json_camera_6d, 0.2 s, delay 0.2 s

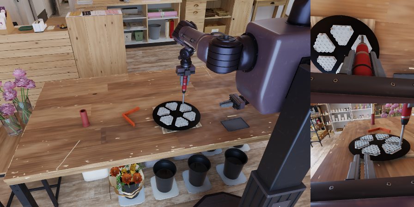R 412 9 1317, -97 22 -8, -19 -56 80, 8. L 188 -129 1374, 1 82 57, 98 -13 17, 29. Base. Camera 1644, -1 -82 -58
{"right": {"position": [0.412, 0.009, 1.317], "rotation": [-0.132, -0.797, -0.589, -0.195, -0.561, 0.804], "gripper": 0.008}, "left": {"position": [0.188, -0.129, 1.374], "rotation": [-0.211, -0.558, 0.803, 0.978, -0.130, 0.166], "gripper": 0.029}, "base": [0.000, 0.000, 0.000]}

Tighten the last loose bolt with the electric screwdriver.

{"right": {"position": [0.412, 0.009, 1.317], "rotation": [-0.133, -0.797, -0.589, -0.194, -0.562, 0.804], "gripper": 0.009}, "left": {"position": [0.187, -0.133, 1.371], "rotation": [-0.241, -0.553, 0.797, 0.970, -0.147, 0.191], "gripper": 0.000}, "base": [0.000, 0.000, 0.000]}
